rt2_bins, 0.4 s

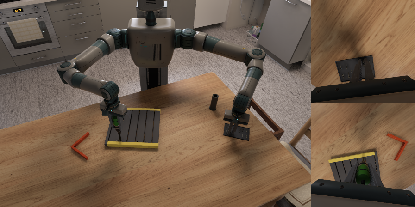R 661 -157 160, 0 0 -100, -34 -94 0, 37. L 580 490 17, 0 0 -100, -28 -96 0, 9. Base. Camera 1431 92 1114, -70 -4 -71, -4 100 -2

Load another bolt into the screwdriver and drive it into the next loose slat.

0 128 128 128 128 128 128 202 128 128 128 128 128 128 236 128 128 128
